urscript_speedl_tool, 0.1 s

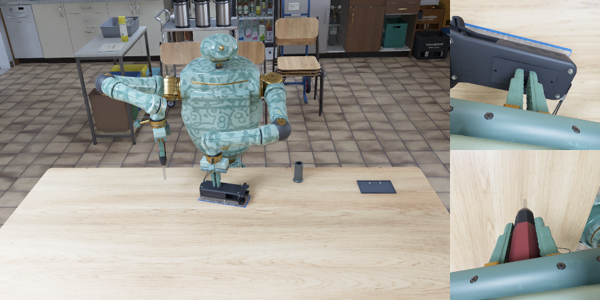R -298 860 1562, 0 100 0, -22 0 98, 30. L -75 1004 1524, 3 100 2, -95 3 30, 7. Base. Camera 1078, -2 48 87, 100 4 0

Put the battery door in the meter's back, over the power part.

speedl(in_tool([0.000, 0.000, 0.000, 0.00, 0.00, 0.00]), a=5) # right
rq_move(255) # right
speedl(in_tool([-0.002, -0.001, 0.008, -0.01, 0.13, -0.01]), a=5) # left
rq_move(255) # left
set_base([0.000, 0.000, 0.00])
